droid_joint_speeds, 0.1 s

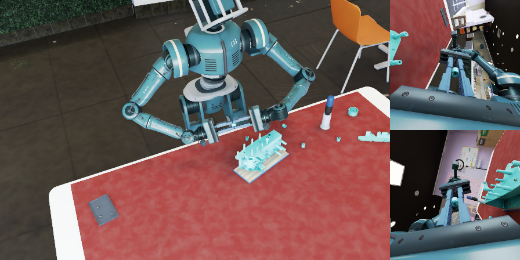R joints 14 55 -56 112 10 36 -80, 365 -72 221, 32 91 26, 45 10 -89, 16. L joints 50 33 -67 97 -51 56 -10, 374 -47 228, -33 -91 -25, -45 -9 89, 19. Torso joints 430. Base. Camera 1616 -639 1454, -71 22 -67, 36 93 -7

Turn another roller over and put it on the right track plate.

[0.00, 0.00, 0.00, 0.00, 0.00, 0.00, 0.00, 1.00, 0.00, 0.00, 0.00, 0.00, 0.00, 0.00, 0.00, 1.00, 0.000, 0.000, 0.000, 0.00]
